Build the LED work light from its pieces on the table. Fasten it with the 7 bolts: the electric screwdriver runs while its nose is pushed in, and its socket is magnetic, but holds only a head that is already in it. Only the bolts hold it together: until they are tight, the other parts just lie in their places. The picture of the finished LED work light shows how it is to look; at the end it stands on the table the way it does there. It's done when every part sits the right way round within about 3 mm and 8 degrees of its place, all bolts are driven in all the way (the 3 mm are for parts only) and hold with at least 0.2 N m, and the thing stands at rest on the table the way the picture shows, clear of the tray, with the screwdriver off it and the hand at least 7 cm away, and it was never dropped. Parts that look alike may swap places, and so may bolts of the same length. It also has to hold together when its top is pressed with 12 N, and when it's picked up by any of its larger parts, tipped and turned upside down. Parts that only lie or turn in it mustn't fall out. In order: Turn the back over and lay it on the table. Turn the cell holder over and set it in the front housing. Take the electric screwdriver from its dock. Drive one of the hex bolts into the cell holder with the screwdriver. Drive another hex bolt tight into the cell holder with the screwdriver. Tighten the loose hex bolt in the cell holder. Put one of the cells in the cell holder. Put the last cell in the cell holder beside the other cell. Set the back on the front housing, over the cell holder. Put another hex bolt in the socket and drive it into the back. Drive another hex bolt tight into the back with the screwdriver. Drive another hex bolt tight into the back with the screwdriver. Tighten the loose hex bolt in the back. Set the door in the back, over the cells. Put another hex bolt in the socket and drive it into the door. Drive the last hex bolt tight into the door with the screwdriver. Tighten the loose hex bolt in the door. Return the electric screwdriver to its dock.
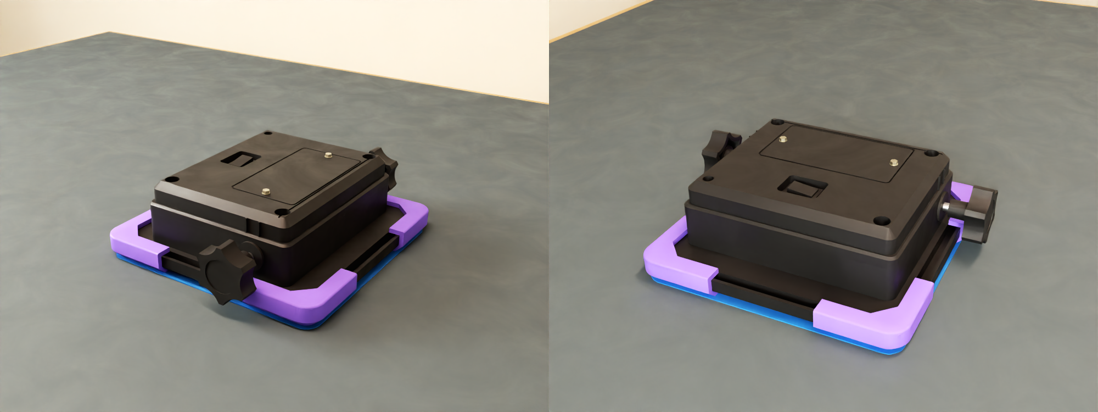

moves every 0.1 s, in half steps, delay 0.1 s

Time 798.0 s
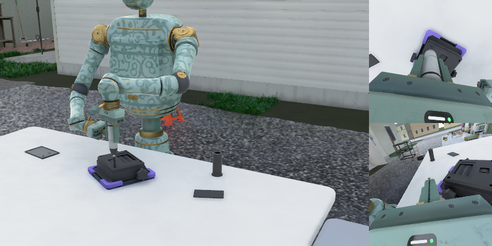C517 R421654714592518467466499406002e359621800 L426637649500600499429501571034e490587683

hold
hold
hold
hold
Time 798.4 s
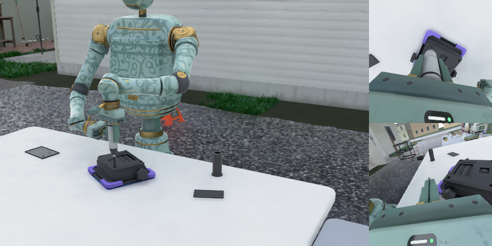C517 R421654714592518467466499406002e359621800 L426637649500600499429501571034e490587683

hold
hold
hold
hold
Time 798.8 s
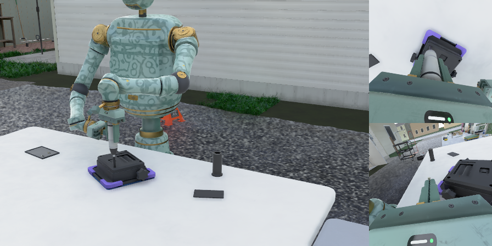C517 R421654714592518467466499406002e359621800 L426637649500600499429501571034e490587683

hold
L499502504
L501496504
L501482504
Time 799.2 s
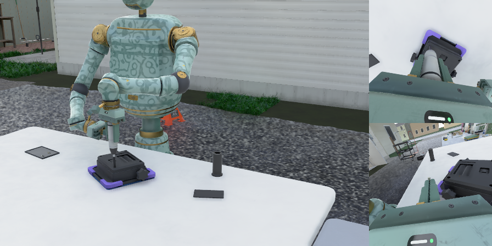C517 R421654714592518467466499406002e359621800 L426637649500600498429501571034e490587683

L501464504
L502436502
L502420502
L499412508500498500500
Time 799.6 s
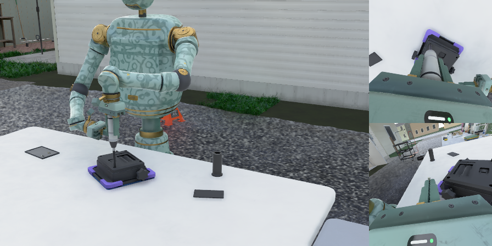C517 R421654714592518467466499406002e359621800 L426626649499600499429500571034e491582680

L500412518500494500500
L498426540500490500500
L495454568500484500500
L492480590500480498500
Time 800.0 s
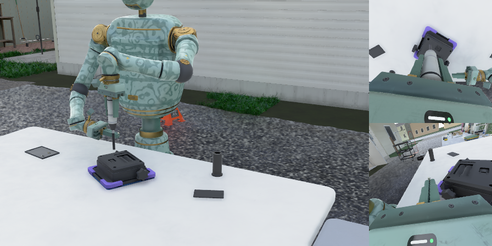C517 R421654714592518467466499406002e359621800 L425612657499600498424500565034e494573677

L492490598502478498500
L492492598502476500500e502490498
L492492598502476500500
L492494600502476500500
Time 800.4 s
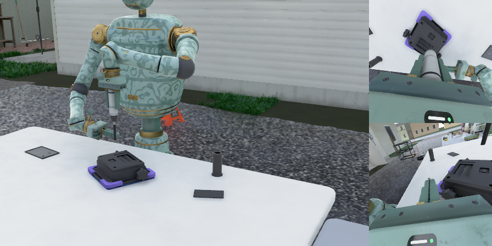C517 R421654714592518467466499406002e359621800 L423610677499600498415500552034e495570676

L492496602502476500500
L490496604502478500500
L490494604500478500500e462484501
L490494598500478500500
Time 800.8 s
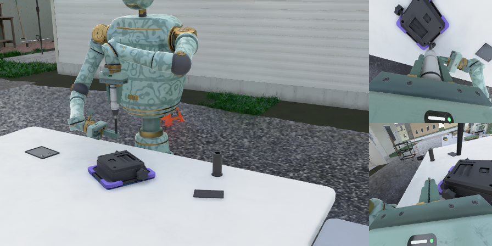C517 R421654714592518467466499406002e359621800 L421610698499600498407500537034e489566676

L492492588502480500500
L495498568502484500500
L499512538502490500500
L500516516
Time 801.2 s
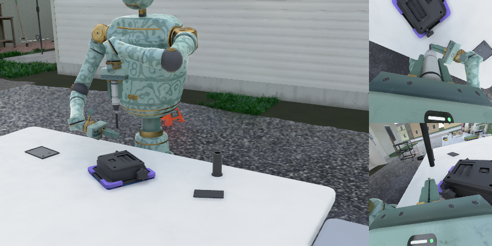C517 R420654714592518467466499406002e359621800 L420611712499600499403500526034e483564677

L501510504
hold
hold
hold
hold
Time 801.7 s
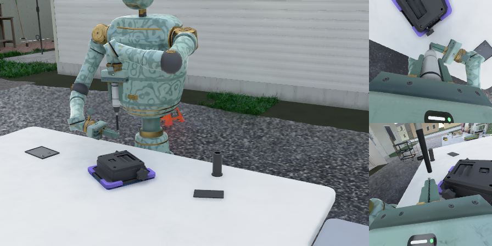C517 R421654714592518467466499406002e359621800 L420612713499600499403500526034e483565677

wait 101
L499502504
L501508506
L503512506
L503510506
L501508504e498512502
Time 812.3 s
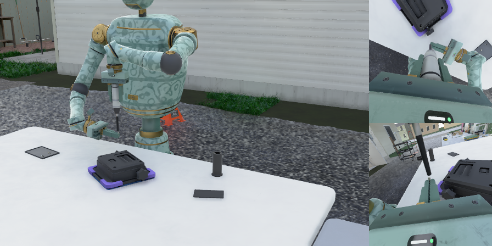C517 R420654714592518467466499406002e359621800 L421614714499600499403500526034e483567677

L500506502
L500506500
L500504500
L502504500498514500500
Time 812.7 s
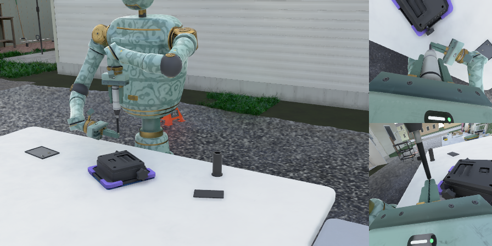C517 R420655714592519467466499406002e358621801 L420616714499600499403499526034e483569677

L502502500498536500500
L502502500498550500500e501522506
L500502500500556498500
L502502500500556498500
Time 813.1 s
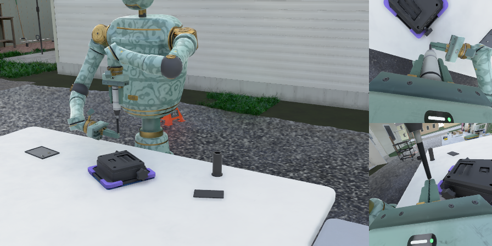C517 R421655714592519467466499406002e359621800 L421616714499600499414499550034e483572678

L502504502500554500500
L502504502498554500500e501526506
L502502502498556500500
L502502502500556500500
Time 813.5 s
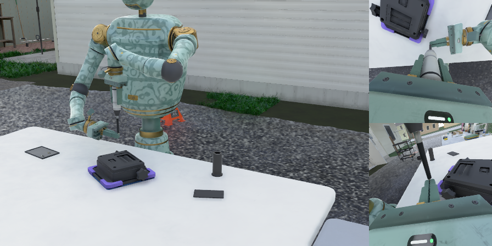C517 R421655714592519467466499406001e358621800 L421616714499600499440500580034e483576679

L502502500500556500500
R500496500 L504504501500556500500e501524508
L502502500498556498500
L502504500498556498500
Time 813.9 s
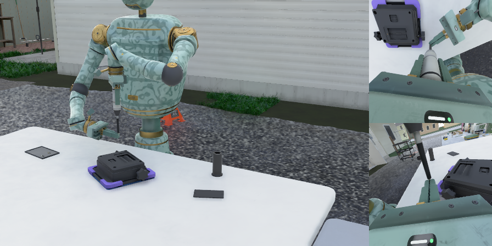C517 R421655714592519467466499406002e358621800 L421616714498600500476499597034e483580680

L500502500500554500500e501522510
L502504500500528500500
L502504502498492500500
L500504502498480500500
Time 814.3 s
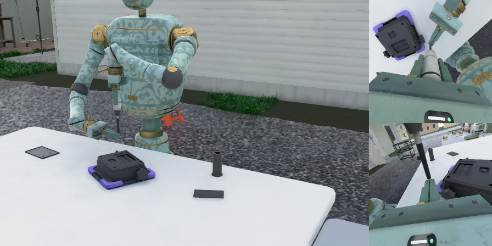C517 R420655714592519467466499406001e358621800 L421617714498600501503499600034e483582681

L500502500500488500500
L500502500500496500500
L502502500
hold
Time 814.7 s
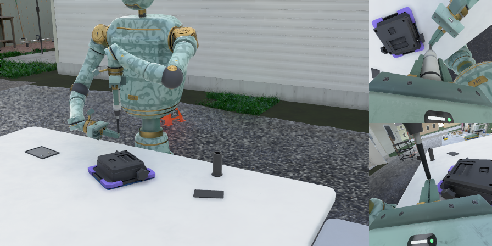C517 R420655714592519467466499406001e358621800 L421617714499600500494500600034e483581681

hold
hold
hold
hold
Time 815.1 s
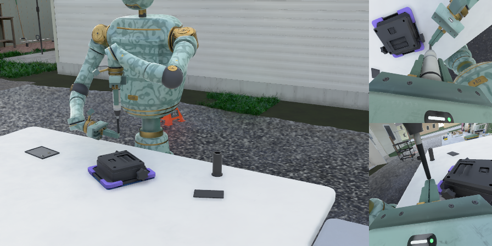C517 R420655714592519467466499406001e358621800 L421617714498600500495500600034e483581681

hold
hold
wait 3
L500498500
L502496500500498500500
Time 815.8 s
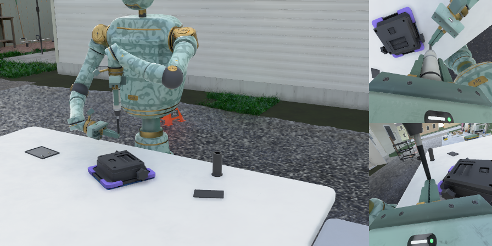C517 R421654714592519467466499406002e358621800 L421617714498600500494500600034e483581681

R500498502500500500500 L502496500498480500500
L502498500498460500500e499488496
L500500500500448498500
L500500500500444498500
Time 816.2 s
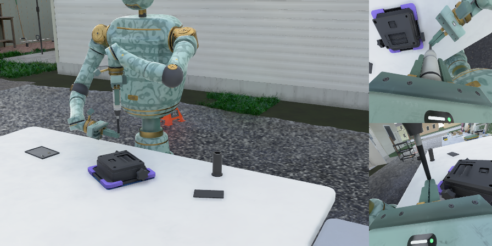C517 R421654714592519467466499406001e358621800 L421617714498600500471499596034e483579680

L500498500498446500500
L502498500498448500500e499482496
L502498498500446500500
L502498498500444500500
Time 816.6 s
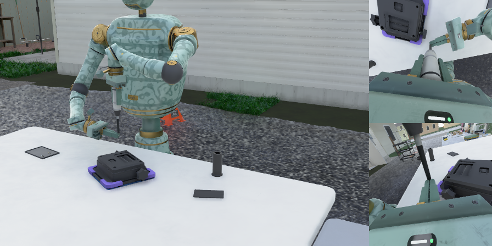C517 R420654714592519466466499406001e359621800 L421617714498600500436499577034e484575679

L500496498498446498500
L500496500498448498500e493480495
L500496500498446500500
L502498500498444500500
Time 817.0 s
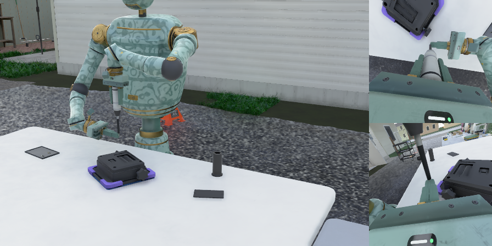C517 R420654714592519466466499406000e358621800 L421617714500600499411500545034e483571678

L500496500498446500500
L498498500500452500500e498488498
L500498500500512500500
L502498502
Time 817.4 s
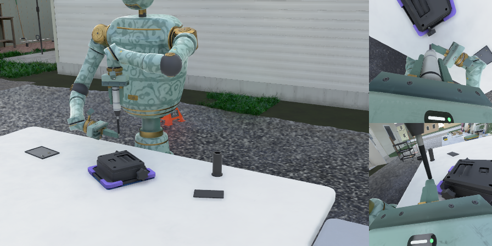C517 R420654714592519466466499406000e358621800 L421617713501600499403501524034e482568677

hold
hold
hold
hold
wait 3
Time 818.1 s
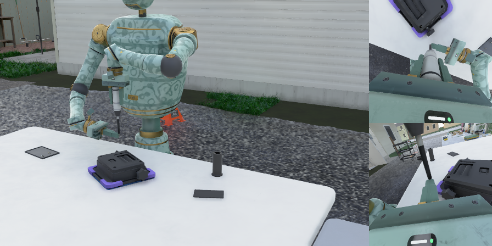C517 R420654714592519467466499406000e358621800 L421617713500600498405501531034e483569678

hold
hold
hold
hold
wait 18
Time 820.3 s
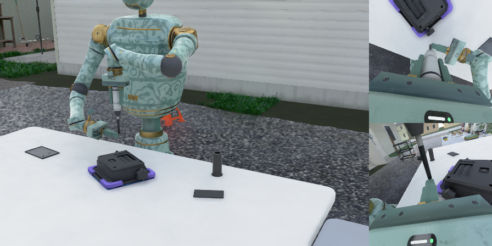C517 R420654714592519467466499406000e358621800 L421617713500600498405501531034e483569678

hold
hold
hold
hold
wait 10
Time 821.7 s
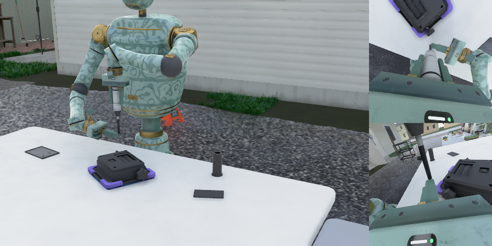C517 R420654714592519467466499406000e358621800 L421617713500600498405501531034e483569678

hold
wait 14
R496498501500500500514
R487500506500500500506
R474502511500500500494
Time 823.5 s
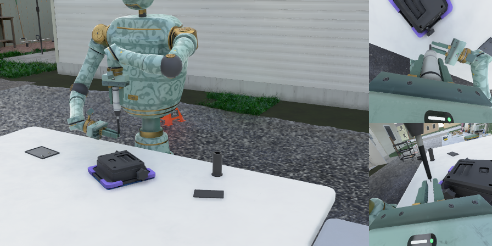C517 R419654715592519467466499406014e358621801 L421617713500600498405501531034e483569678

R464504515
R462504515500500500505
R466502513
R475500509
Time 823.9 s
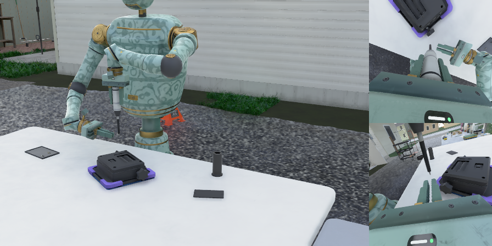C517 R412655717592519467466499406007e355619804 L421617713500600498405501531034e483569678

R487500504
hold
hold
hold
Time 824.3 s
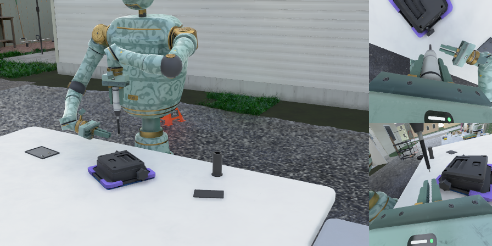C517 R410655718592519467466499406007e354619804 L421617713500600498405501531034e483569678

hold
hold
hold
hold
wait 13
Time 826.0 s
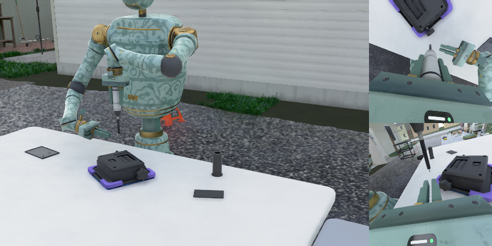C517 R410655718592519467466499406007e354619804 L421617713500600498405501531034e483569678

hold
hold
hold
hold
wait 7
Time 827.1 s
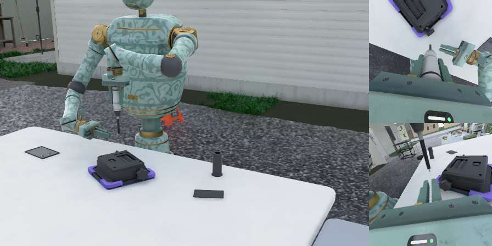C517 R410655718592519467466499406007e354619804 L421617713500600498405501531034e483569678

hold
hold
hold
hold
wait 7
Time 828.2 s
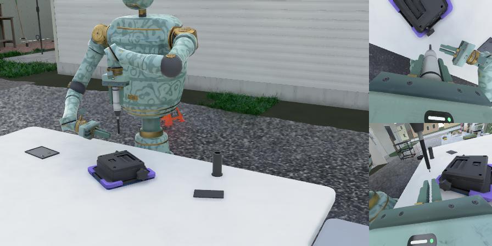C517 R410655718592519467466499406007e354619804 L421617713500600498405501531034e483569678

hold
hold
hold
hold
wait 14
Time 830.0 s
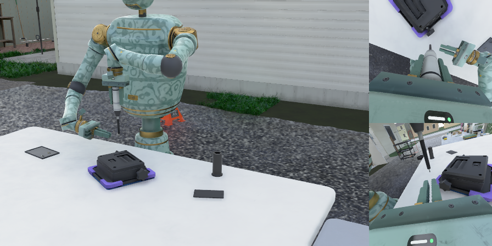C517 R410655718592519467466499406007e354619804 L421617713500600498405501531034e483569678

hold
hold
hold
hold
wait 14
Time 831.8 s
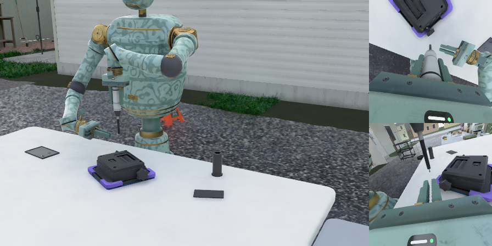C517 R410655718592519467466499406007e354619804 L421617713500600498405501531034e483569678

hold
hold
hold
hold
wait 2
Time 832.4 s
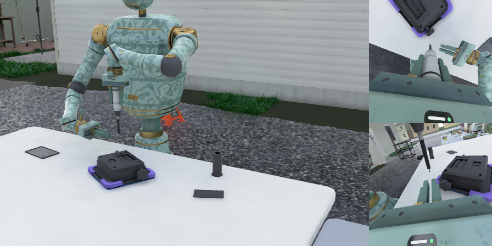C517 R410655718592519467466499406007e354619804 L421617713500600498405501531034e483569678

hold
hold
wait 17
R491496505505506505500 L505488497
R476494511516514512500 L510476489500502500500
